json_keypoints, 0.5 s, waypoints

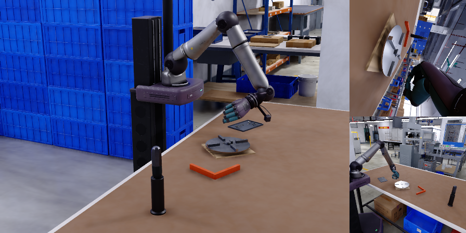R 385 -216 93, -85 -25 -47, 24 -97 8, 0, tips 17 40 106, 19 53 108, 7 44 71, -10 41 63, -21 39 57. Base. Camera 1054 -1987 682, -43 86 -29, 89 45 -1
{"arm": {"points": [486.7, -186.2, 149.1, 382.5, -206.7, 92.2, 387.4, -226.0, 93.8], "thumb": [17.4, 39.9, 106.2], "index": [19.0, 52.8, 107.9], "middle": [6.6, 43.5, 70.6], "ring": [-9.7, 41.0, 63.0], "little": [-21.3, 39.2, 57.0]}, "base": [0.0, 0.0, 0.000]}

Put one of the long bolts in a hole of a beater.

{"arm": {"points": [487.8, -212.3, 106.4, 377.1, -232.1, 63.3, 382.1, -251.4, 64.0], "thumb": [17.9, 41.7, 105.3], "index": [18.9, 51.1, 106.8], "middle": [6.4, 43.4, 71.8], "ring": [-9.7, 40.5, 63.4], "little": [-21.3, 39.2, 56.9]}, "base": [0.0, 0.3, 0.000]}
